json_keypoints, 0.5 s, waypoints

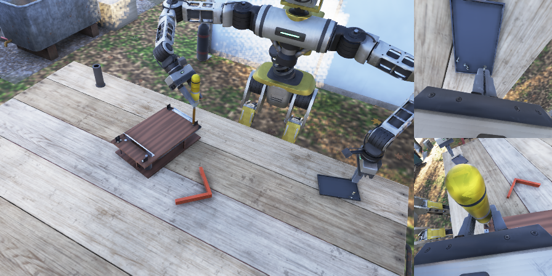R 433 -237 212, 16 75 -64, 98 -21 0, 33. L 365 412 43, 0 0 -100, -98 -17 0, 2. Base. Camera 1273 182 921, -66 -28 -70, -44 90 6
{"right": {"points": [413.8, -327.0, 288.5, 407.1, -231.2, 211.9, 459.1, -242.2, 212.0]}, "left": {"points": [364.8, 411.7, 162.8, 354.1, 409.8, 42.8, 375.5, 413.6, 42.8]}, "base": [0.0, 0.0, 0.000]}

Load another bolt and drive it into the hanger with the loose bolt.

{"right": {"points": [414.1, -328.0, 291.3, 412.2, -233.0, 214.9, 454.9, -242.1, 214.9]}, "left": {"points": [364.6, 411.9, 162.6, 354.8, 410.1, 42.6, 374.5, 413.6, 42.6]}}
